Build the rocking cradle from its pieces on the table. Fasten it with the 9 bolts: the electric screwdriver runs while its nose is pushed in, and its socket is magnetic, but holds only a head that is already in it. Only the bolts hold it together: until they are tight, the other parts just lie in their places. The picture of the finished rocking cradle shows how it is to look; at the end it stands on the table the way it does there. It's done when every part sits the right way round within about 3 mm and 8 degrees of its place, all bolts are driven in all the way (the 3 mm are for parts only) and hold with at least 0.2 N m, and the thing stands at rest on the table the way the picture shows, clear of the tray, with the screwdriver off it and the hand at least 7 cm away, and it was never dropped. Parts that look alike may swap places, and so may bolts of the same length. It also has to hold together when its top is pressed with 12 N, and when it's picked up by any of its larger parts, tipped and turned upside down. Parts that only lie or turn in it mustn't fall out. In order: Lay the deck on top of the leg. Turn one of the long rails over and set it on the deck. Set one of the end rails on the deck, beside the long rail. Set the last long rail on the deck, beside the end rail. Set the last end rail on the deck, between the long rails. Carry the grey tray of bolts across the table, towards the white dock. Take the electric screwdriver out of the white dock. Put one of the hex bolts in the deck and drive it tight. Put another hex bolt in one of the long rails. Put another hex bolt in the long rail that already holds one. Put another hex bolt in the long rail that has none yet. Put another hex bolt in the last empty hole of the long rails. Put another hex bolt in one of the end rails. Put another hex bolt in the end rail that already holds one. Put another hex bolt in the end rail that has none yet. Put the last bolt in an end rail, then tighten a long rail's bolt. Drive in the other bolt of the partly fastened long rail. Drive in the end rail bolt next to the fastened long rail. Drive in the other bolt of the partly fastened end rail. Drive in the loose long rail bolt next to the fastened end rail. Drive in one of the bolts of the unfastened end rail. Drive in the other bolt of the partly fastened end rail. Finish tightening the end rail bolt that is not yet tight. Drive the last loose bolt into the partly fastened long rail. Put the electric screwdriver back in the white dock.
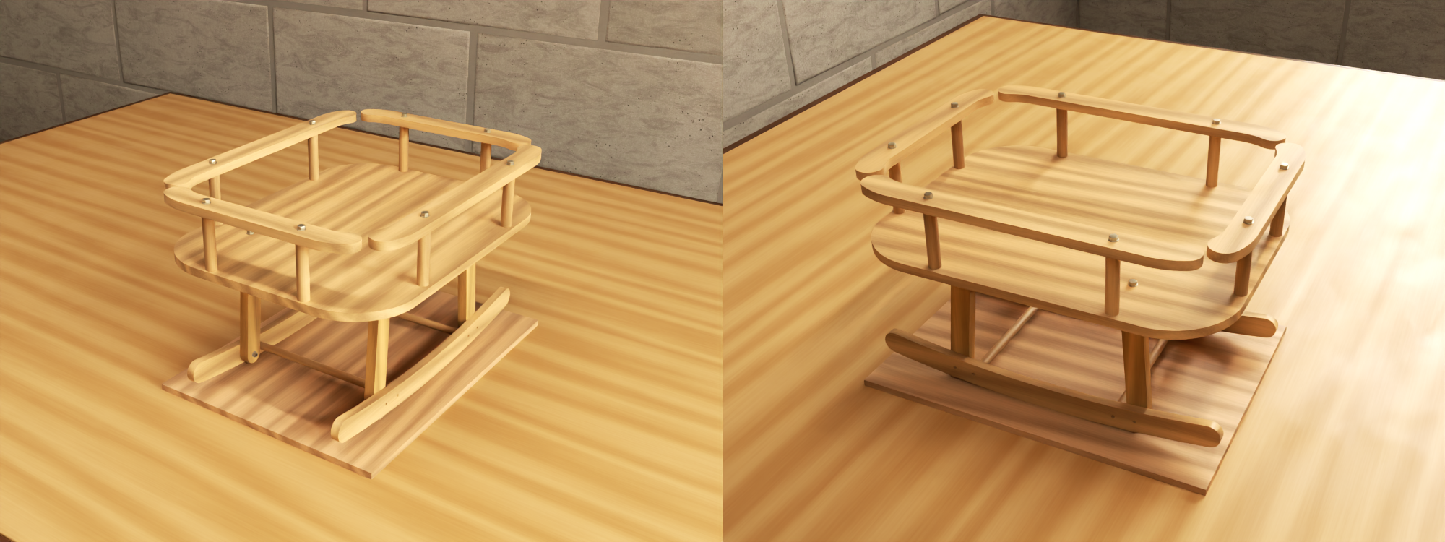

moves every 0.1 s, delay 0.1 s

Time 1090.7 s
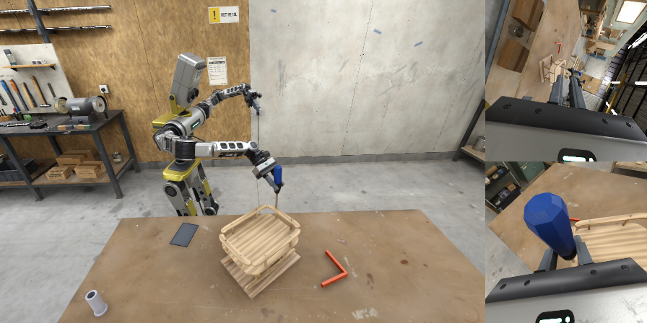C531 R538653452557561445430500428032e444602452 L523614603537542417517409461013e448615690

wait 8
R499500501
R499501501
hold
R500500500
R500500500
R500501501
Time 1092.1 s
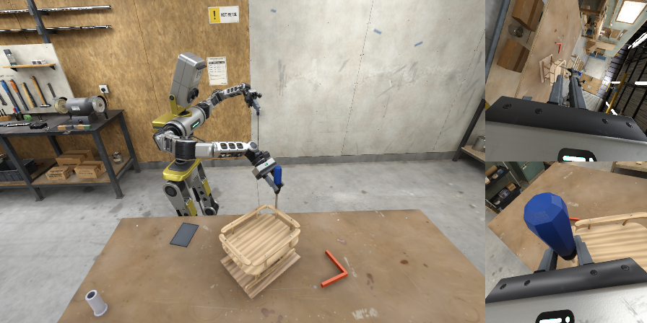C531 R538654452557561445430500428032e444603452 L523614603537542417517409461013e448615690

hold
hold
hold
hold
R500500500
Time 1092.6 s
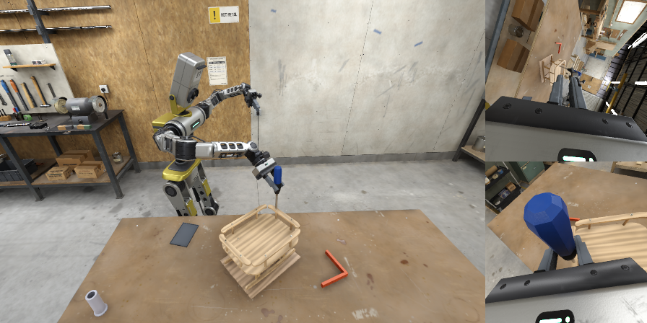C531 R538654452557560445430500428032e444603452 L523614603537542417517409462013e448615690

hold
R501500500
hold
hold
hold
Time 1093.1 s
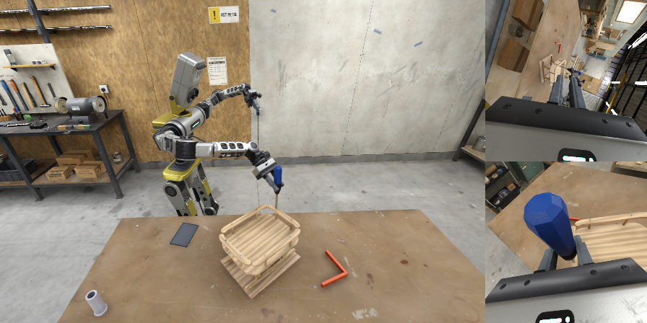C531 R539654452557561445430500428032e444603452 L523614603537542417517409462013e448615690

hold
hold
hold
hold
hold
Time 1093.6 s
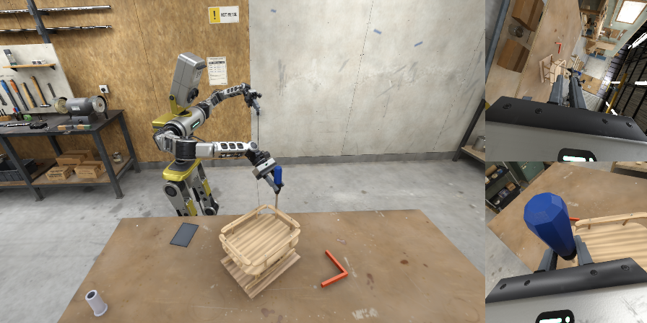C531 R539654452557561445430500428032e444603452 L523614603537542417517409462013e448615690

hold
hold
hold
hold
hold
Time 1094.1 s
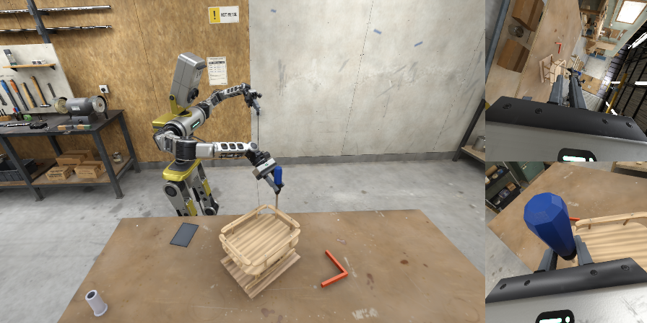C531 R539654452557561445430500428032e444603452 L523614603537542417517409461013e448615690

hold
hold
hold
hold
hold
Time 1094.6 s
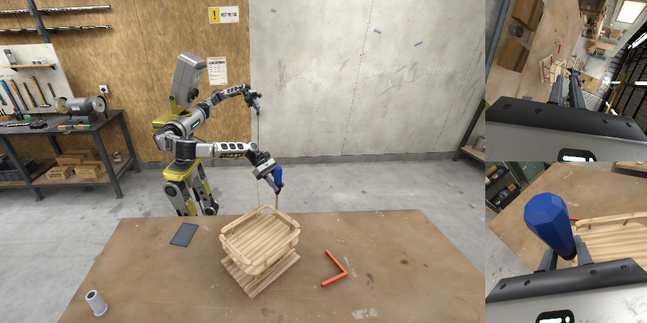C531 R539654452557561445430500428032e444603452 L523614603537542417517409461013e448615690

hold
hold
hold
hold
hold
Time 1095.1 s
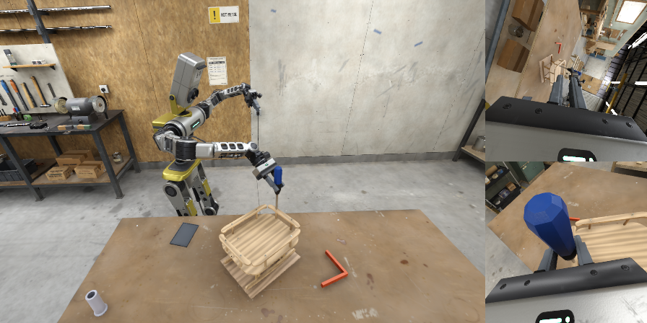C531 R539654452557561445430500428032e444603452 L523614603537542417517409461013e448615690

R499499501
R499500501
R499501500
R500502501
R500503501
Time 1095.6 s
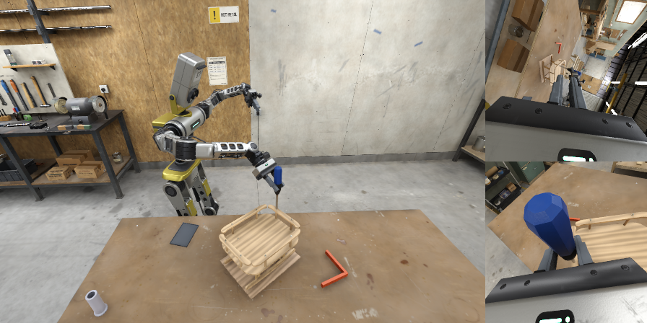C531 R539654452558560445430501428032e444603452 L523614603537542417517409462013e448615690

hold
R500504501
hold
R499505500
hold
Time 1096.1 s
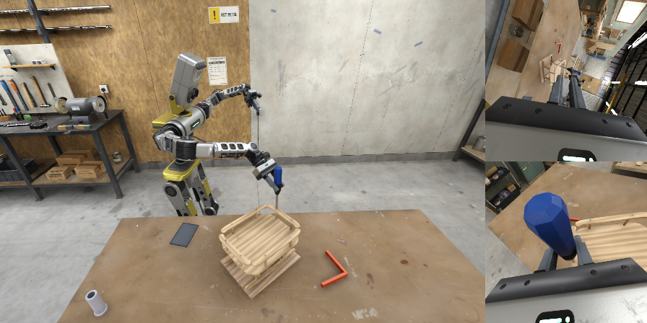C531 R539655452557560444430500428032e444603452 L523614603537542417517409462013e448615690

R500506500
R501507500
hold
hold
R500505499
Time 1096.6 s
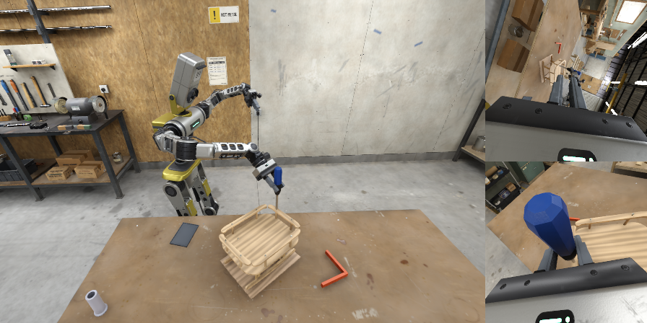C531 R539655452557560444430500428032e445604452 L523614603537542417517409462013e448615690

hold
hold
R500505500
hold
hold
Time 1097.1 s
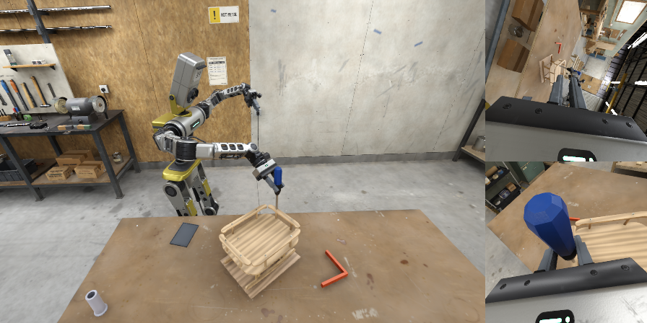C531 R539655452557560444430500428032e444604452 L523614603537542417517409462013e448615690

hold
hold
hold
hold
hold
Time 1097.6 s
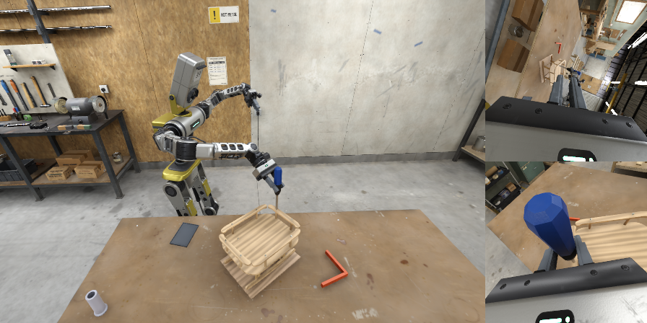C531 R539655452557560444430500428032e444604452 L523614603537542417517409462013e448615690

hold
hold
hold
hold
hold
